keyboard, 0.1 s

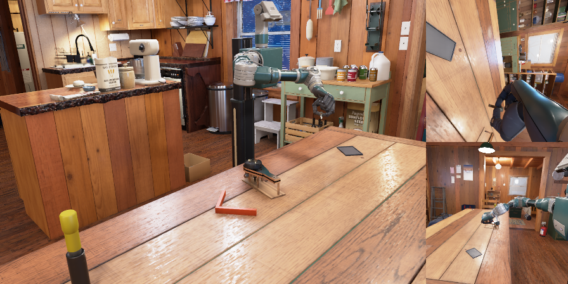R 448 368 1454, -43 73 -53, 77 -1 -63, 0, tips 18 38 105, 19 54 107, 7 45 63, -10 43 56, -22 42 51. Base. Camera 558, -1 30 95, 100 4 0

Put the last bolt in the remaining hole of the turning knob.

-
